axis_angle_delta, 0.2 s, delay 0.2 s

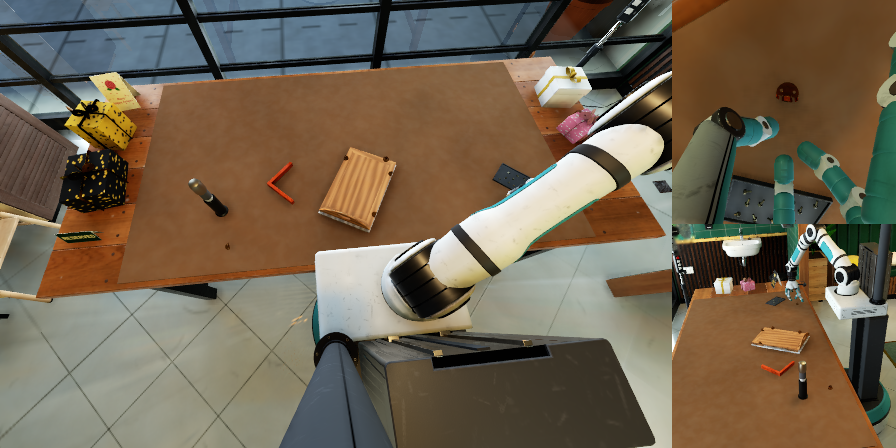R 324 -503 46, 0 0 -100, 98 21 0, 26, tips 0 -21 146, 113 -36 129, 12 17 146, -12 17 146, -113 -37 129. Base. Camera -2 178 837, 38 -4 -92, -10 -100 0

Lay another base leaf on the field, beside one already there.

position: 0.2 0.5 0.0; rotation: 0.01 0.00 1.00 16.5; gripper: 2.6; thumb: 0.0 0.0 0.0; index: 0.0 0.0 0.0; middle: 0.0 0.0 0.0; ring: 0.0 0.0 0.0; little: 0.0 0.0 0.0
base: 0.0 0.0 0.0
